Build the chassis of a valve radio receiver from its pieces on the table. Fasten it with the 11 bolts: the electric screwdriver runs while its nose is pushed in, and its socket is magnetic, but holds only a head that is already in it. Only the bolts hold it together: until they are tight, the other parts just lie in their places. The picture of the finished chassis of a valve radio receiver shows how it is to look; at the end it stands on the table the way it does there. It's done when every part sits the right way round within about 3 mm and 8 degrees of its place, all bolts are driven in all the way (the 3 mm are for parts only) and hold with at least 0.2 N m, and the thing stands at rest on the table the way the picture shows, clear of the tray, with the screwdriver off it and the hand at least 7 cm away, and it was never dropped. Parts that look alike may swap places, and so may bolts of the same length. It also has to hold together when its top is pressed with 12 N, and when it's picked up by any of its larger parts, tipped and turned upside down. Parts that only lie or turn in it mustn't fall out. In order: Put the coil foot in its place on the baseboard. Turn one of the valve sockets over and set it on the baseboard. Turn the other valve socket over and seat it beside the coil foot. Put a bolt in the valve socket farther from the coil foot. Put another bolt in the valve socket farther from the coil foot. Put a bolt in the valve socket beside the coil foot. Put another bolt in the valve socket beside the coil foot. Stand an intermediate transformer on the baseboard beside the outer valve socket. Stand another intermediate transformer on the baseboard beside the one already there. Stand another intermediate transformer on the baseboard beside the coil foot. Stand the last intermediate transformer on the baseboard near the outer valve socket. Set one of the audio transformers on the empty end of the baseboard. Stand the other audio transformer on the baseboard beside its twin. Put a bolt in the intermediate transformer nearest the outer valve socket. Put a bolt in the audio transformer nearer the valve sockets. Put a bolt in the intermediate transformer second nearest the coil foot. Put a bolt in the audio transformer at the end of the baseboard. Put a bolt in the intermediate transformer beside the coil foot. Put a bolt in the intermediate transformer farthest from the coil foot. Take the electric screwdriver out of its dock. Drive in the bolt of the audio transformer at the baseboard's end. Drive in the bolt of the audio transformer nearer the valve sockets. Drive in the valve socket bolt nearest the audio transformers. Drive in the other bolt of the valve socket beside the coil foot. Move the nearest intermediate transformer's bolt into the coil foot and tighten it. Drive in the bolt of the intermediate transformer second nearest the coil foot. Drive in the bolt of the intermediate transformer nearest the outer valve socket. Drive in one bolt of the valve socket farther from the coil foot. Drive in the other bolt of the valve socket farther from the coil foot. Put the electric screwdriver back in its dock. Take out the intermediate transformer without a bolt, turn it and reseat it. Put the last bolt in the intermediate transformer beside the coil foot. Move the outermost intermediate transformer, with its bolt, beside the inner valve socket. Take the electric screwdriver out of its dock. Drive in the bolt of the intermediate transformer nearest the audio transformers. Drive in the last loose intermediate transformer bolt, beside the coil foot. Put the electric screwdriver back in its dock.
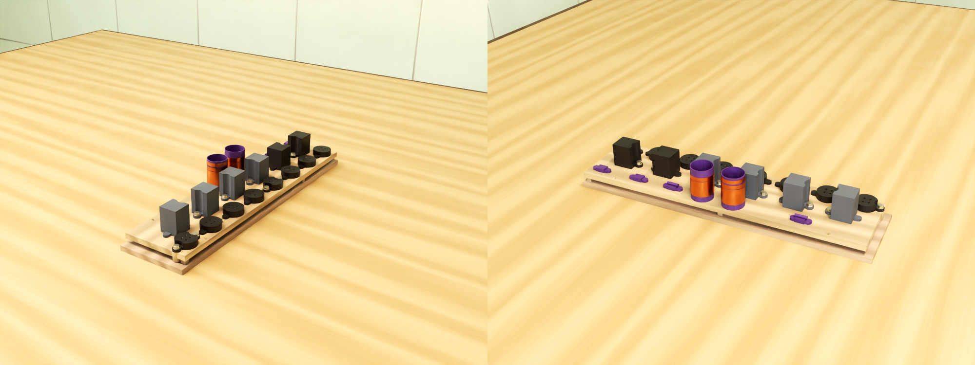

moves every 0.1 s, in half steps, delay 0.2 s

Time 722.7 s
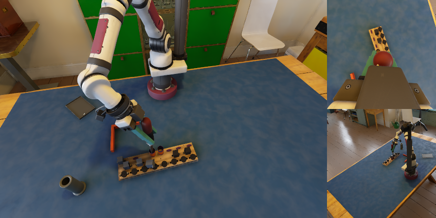C550 R490613317548587492482501402030

R500502500
hold
hold
hold
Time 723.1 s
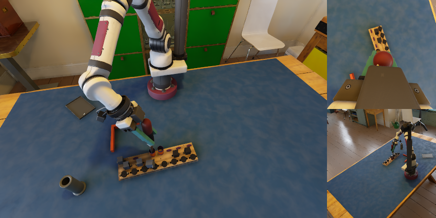C550 R490614317548587492482501402030

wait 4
R500502500
R500504500
R500504500
R500506500
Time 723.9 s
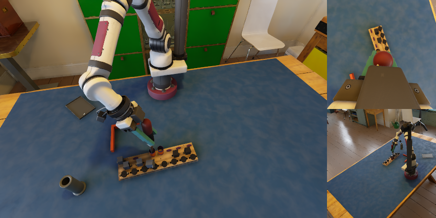C550 R490615317548587492482501402030

R500506500
R500506500
hold
R502506499
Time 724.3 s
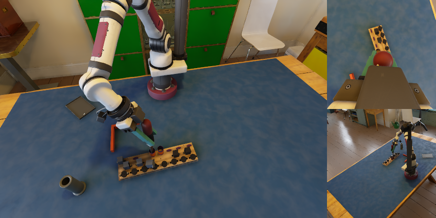C550 R490615317548587492482501402030

hold
hold
R500506500
hold
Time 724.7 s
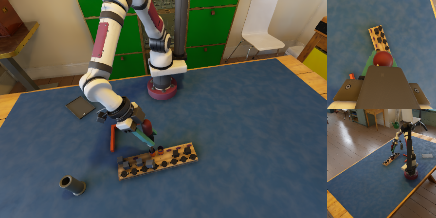C550 R490615317548588492482501402030

hold
R503506500
hold
hold
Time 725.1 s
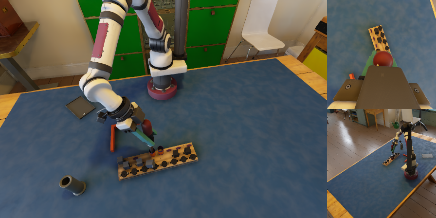C550 R490615317548587492482501402030

hold
hold
R502506499
hold
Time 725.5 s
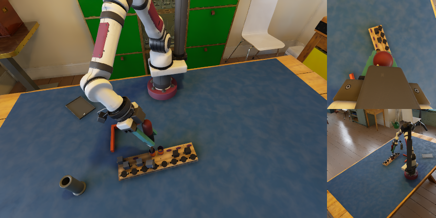C550 R490616317547588492482501402030

hold
hold
R500506500
hold
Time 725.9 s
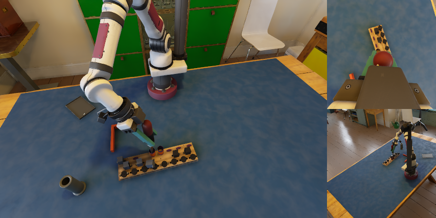C550 R490616317547588492482501402030

hold
hold
R502506499
hold
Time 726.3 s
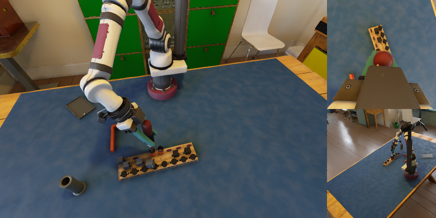C550 R490616317548588492482501402030

R500506500
R500506500
hold
R502506499
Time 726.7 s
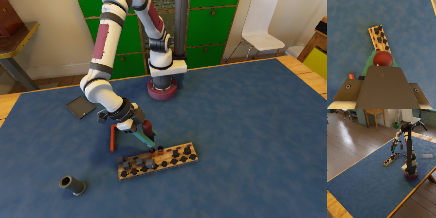C550 R490616317548587492482501402030

hold
hold
R501506502
hold
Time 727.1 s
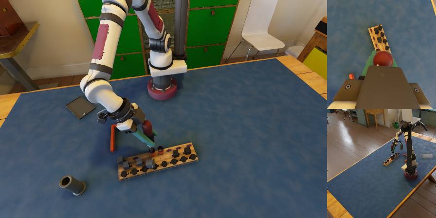C550 R490616317548588492482501402030

R502506499
R502506499
hold
hold
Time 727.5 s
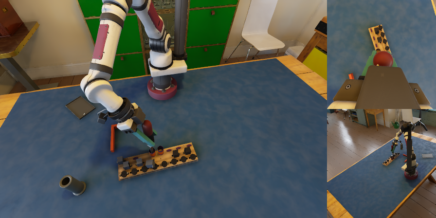C550 R490616317548588493483501401030

R502502499
R502498499
hold
hold
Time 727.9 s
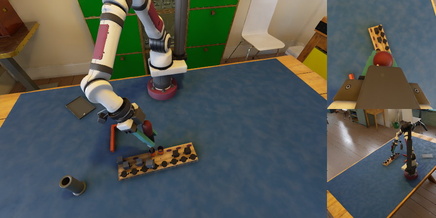C550 R490616317548588492482501402030

hold
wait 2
R497502503496500495500
R489498506493500488500
R484496508490500485500
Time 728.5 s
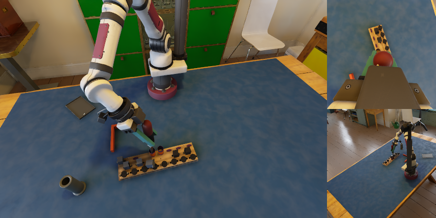C550 R490616317548588492482501402030

R482498510489500483500
R490496513488500492500
R506496516488500505500
R514496514490500513500
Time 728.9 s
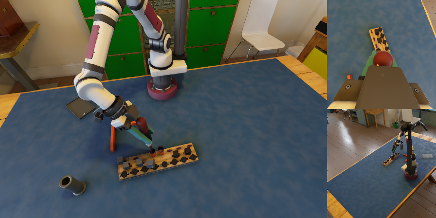C550 R487615318556582486482496402030

R519496510496500517500
R521496503498500517500
R523496497501500514500
R513496494504500507500
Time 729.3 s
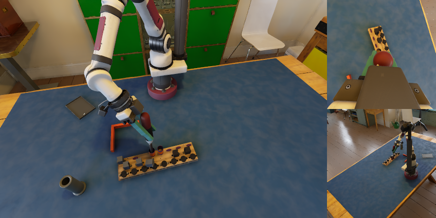C550 R490615321549585480482488402030

R501494492502500499500
R492492491505500493500
R488488489508500491500
R490490490505502493500
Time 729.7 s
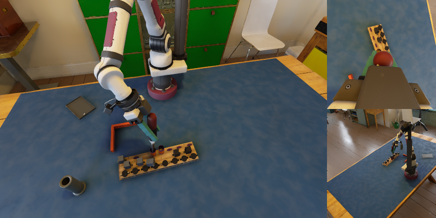C550 R492615320543588483483489402030

R495498497503500497500
hold
R500498500
hold
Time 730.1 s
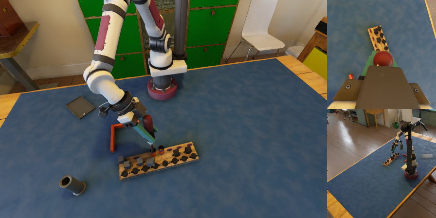C550 R491614319547587487483495402030

hold
hold
hold
hold
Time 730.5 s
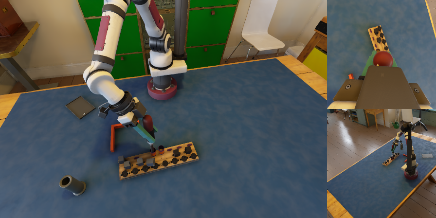C550 R491614319547587487483495402030

hold
hold
hold
hold
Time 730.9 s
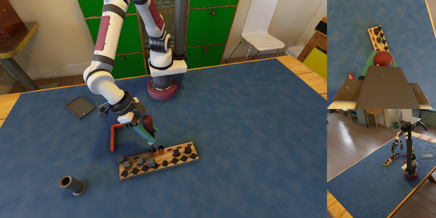C550 R491614319547587487483495402030

hold
hold
hold
hold
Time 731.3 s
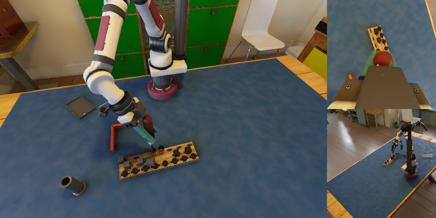C550 R491614319547587487483494402030

hold
hold
hold
hold
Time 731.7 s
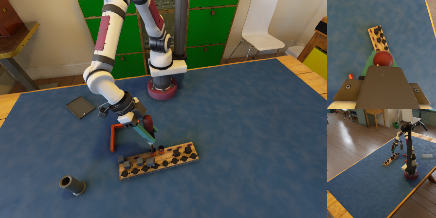C550 R491614319547587487483494402030

hold
hold
hold
hold
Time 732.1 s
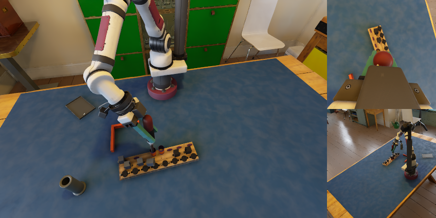C550 R491614319547587487483494402030

hold
hold
hold
hold
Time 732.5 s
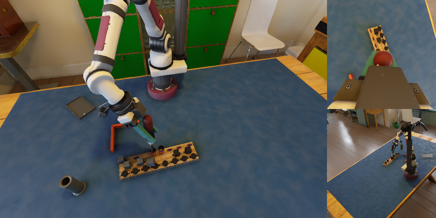C550 R491614319547587487483494402030

hold
hold
hold
hold
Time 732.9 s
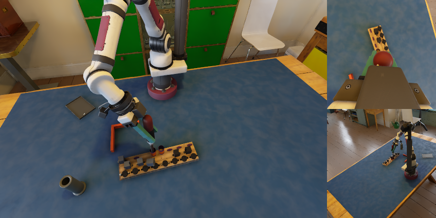C550 R491614319547587487483494402030

hold
hold
hold
hold
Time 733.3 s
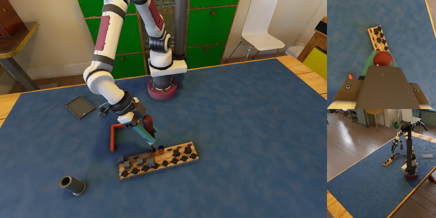C550 R491614319547587487483494402030

hold
hold
hold
hold
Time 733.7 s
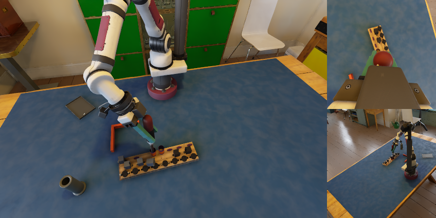C550 R491614319547587487483494402030

hold
hold
hold
hold
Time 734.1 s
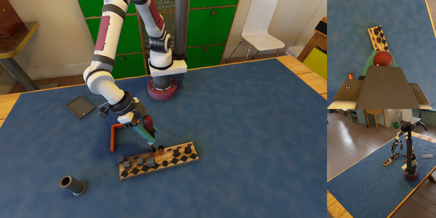C550 R491614319547587487483494402030

hold
hold
hold
hold
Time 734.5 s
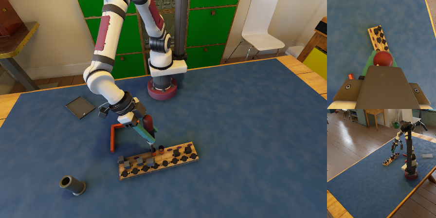C550 R491614319547587487483494402030

hold
hold
hold
hold
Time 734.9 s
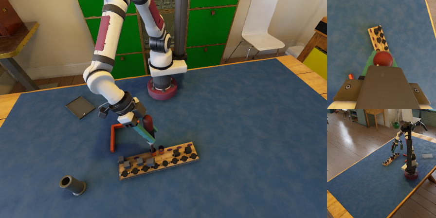C550 R491614319547587487483494402030

hold
hold
hold
hold
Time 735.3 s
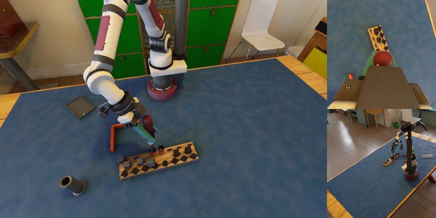C550 R491614319547587487483494402030

hold
hold
hold
hold
